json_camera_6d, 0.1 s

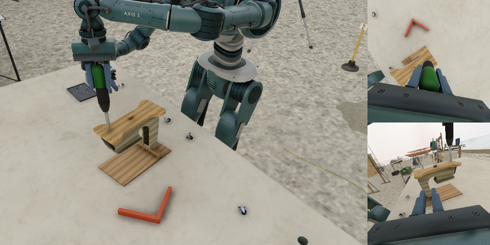R -272 -129 1211, 60 58 -55, -79 36 -49, 15. L -234 -109 893, 1 88 48, -100 3 -3, 34. Base. Camera 800, 0 -80 -60
{"right": {"position": [-0.272, -0.129, 1.211], "rotation": [0.091, -0.729, -0.678, -0.794, 0.358, -0.491], "gripper": 0.015}, "left": {"position": [-0.234, -0.109, 0.893], "rotation": [0.039, 0.479, -0.877, -0.999, 0.030, -0.028], "gripper": 0.034}, "base": [0.000, 0.000, 0.000]}

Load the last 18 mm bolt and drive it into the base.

{"right": {"position": [-0.272, -0.128, 1.211], "rotation": [0.090, -0.729, -0.679, -0.794, 0.359, -0.491], "gripper": 0.015}, "left": {"position": [-0.235, -0.104, 0.896], "rotation": [0.038, 0.479, -0.877, -0.999, 0.033, -0.026], "gripper": 0.000}, "base": [0.000, 0.000, 0.000]}
